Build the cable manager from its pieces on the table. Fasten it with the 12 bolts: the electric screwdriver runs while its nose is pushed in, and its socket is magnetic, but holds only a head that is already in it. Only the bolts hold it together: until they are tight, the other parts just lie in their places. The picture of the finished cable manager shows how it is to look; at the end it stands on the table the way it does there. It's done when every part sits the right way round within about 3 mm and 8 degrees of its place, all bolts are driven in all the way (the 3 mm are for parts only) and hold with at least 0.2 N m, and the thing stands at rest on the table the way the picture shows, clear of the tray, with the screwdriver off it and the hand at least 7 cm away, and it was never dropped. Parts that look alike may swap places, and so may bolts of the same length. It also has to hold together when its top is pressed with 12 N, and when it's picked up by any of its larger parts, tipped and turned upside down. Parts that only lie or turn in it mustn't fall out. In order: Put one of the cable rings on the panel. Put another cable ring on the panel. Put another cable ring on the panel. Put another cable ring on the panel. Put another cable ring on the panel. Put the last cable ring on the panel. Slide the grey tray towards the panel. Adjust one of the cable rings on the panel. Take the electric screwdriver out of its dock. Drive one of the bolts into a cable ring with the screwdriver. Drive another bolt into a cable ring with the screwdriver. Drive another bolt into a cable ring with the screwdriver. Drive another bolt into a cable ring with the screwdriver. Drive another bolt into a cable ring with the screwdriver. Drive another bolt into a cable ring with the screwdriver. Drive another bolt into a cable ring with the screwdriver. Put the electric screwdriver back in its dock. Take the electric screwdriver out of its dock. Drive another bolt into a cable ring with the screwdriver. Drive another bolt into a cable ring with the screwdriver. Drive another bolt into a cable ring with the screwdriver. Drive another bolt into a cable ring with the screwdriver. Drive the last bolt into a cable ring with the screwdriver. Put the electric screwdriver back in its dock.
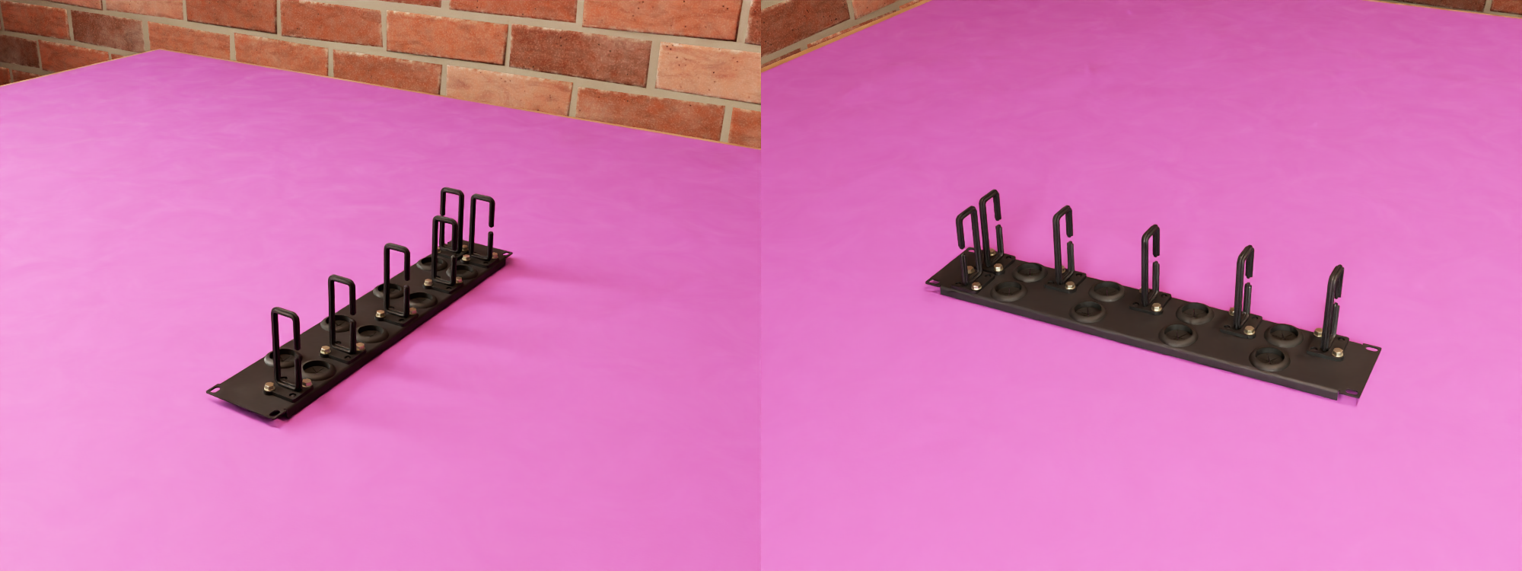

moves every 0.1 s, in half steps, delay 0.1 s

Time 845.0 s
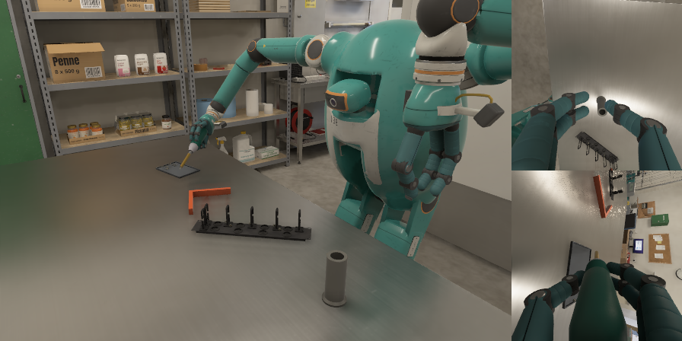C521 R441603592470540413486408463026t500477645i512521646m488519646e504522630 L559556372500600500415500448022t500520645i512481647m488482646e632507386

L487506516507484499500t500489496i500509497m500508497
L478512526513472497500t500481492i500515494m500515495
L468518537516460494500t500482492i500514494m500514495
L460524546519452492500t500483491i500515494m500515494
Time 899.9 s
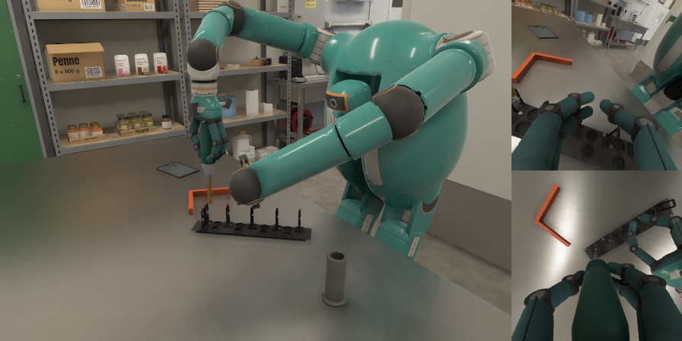C521 R468574469498600500578501437026t500478645i512522646m488520646e481495540 L499600465508547588597477504008t500513646i512489647m488488646e560537409

R477500576500514500500
R473502590500516500500
R470502592500516500500
R470500589499518498500
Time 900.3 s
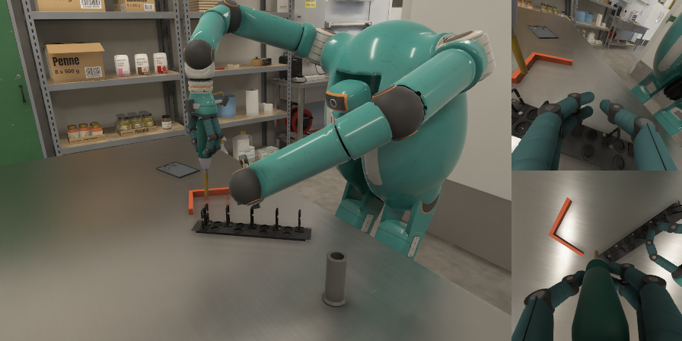C521 R464574484498600499571501430026t500478645i512522646m488520646e478493554 L499600465508547588597477504008t500513646i512489647m488488646e560537409

R470498587499522498500
R471498584500522500500e506490567
R471498581500524500500
R471496578502526499500
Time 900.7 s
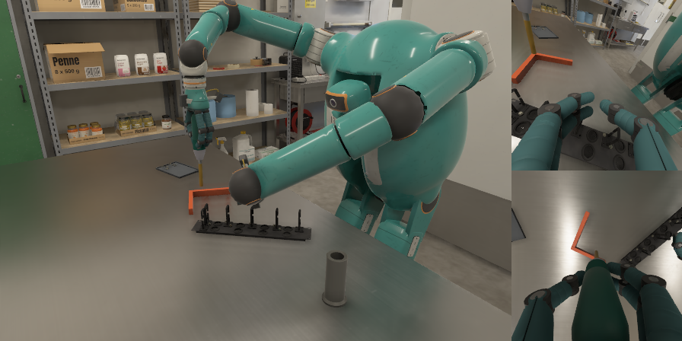C521 R457575503498600499560500420026t500478645i512522646m488520646e478492571 L499600465508547588597477504008t500513646i512489647m488488646e560537409

R467498579502528499500
R462494580500532500500
R459496583500536500500
R459502586499538498500
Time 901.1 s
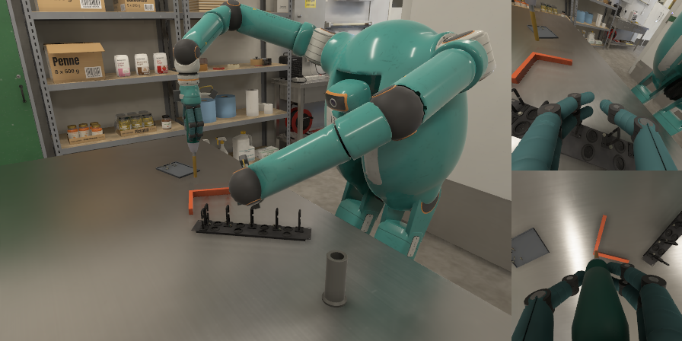C521 R450574520499600499542499409026t500478645i512522646m488520646e481492585 L499600465508547588597477504008t500513646i512489647m488488646e560537409

R458506587499540498500
R456506588500544500500e516504544
R453506585500546500500
R451506579500546500500
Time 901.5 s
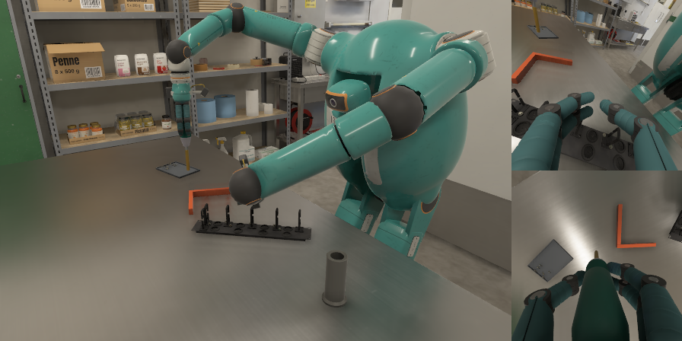C521 R439576541499600498508499400026t500478645i512522646m488520646e485494598 L499600465508547588597477504008t500513646i512489647m488488646e560537408

R450506575500544500500
R446508573500542500500
R445510574502542499500
R443510575499540498500
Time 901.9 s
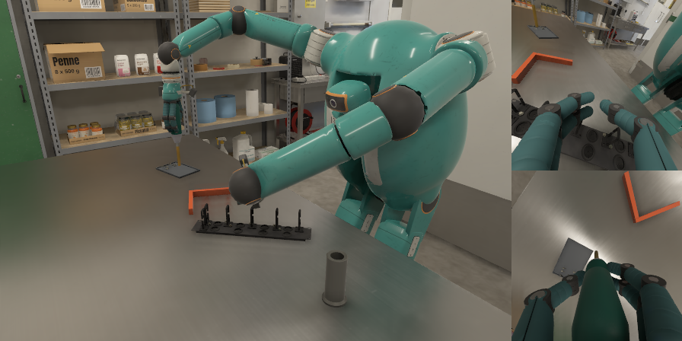C521 R430578555499600498479498402026t500478645i512522646m488520646e486496601 L499600465508547588597477504008t500513646i512489647m488488646e560537408

R446512576500538500500e493514495
R449514573500536500500
R454516561500528500500
R461520550500520500500
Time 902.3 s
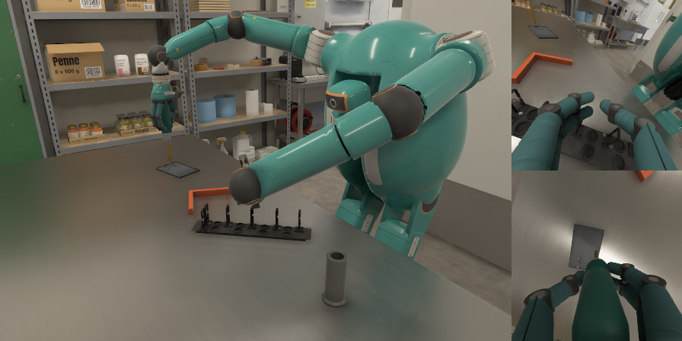C521 R418581572500600498452498412026t500478645i512522646m488520646e484500600 L499600465508547588597477504008t500513646i512489647m488488646e560537409

R471522534501514502500
R481522521
R489518509
R494510505
